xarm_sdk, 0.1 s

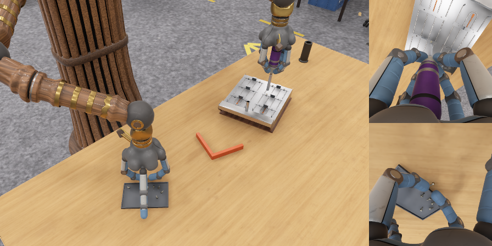R 700 -297 773, 0 -1 -100, 66 75 -1, 13, tips 0 -16 163, 142 0 161, 0 16 163, -145 0 159. L 727 324 949, 5 0 -100, -15 -99 -1, 19, tips 0 20 177, 21 0 177, 0 -19 177, -17 0 177. Base. Camera 1260 -660 1630, -53 51 -68, 69 72 0
right.set_servo_cartesian([700.5, -297.3, 773.5, -179.7, 0.1, 138.7])
right.set_gripper_position(55)
right.move_thumb(0.0, -16.3, 162.7)
right.move_index(141.8, -0.3, 161.2)
right.move_middle(0.1, 16.0, 162.6)
right.move_ring(-144.6, 0.0, 158.9)
left.set_servo_cartesian([726.9, 324.2, 948.7, -179.5, -2.8, -8.8])
left.set_gripper_position(83)
left.move_thumb(0.0, 20.2, 176.6)
left.move_index(21.1, 0.3, 177.3)
left.move_middle(0.4, -18.5, 176.6)
left.move_ring(-17.0, 0.3, 177.5)
base.move(0.0, 0.0, 0.0)

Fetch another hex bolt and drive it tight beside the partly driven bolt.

right.set_servo_cartesian([702.6, -299.7, 785.9, -179.6, 0.0, 138.8])
right.set_gripper_position(54)
right.move_thumb(0.0, -16.4, 162.8)
right.move_index(145.6, -0.3, 157.0)
right.move_middle(0.1, 15.2, 162.7)
right.move_ring(-146.9, 0.0, 156.6)
left.set_servo_cartesian([726.8, 324.2, 949.9, -179.5, -2.8, -8.8])
left.set_gripper_position(20)
left.move_thumb(3.0, 3.2, 165.7)
left.move_index(-10.8, 2.2, 155.3)
left.move_middle(2.4, 6.4, 159.6)
left.move_ring(2.1, -1.6, 166.4)
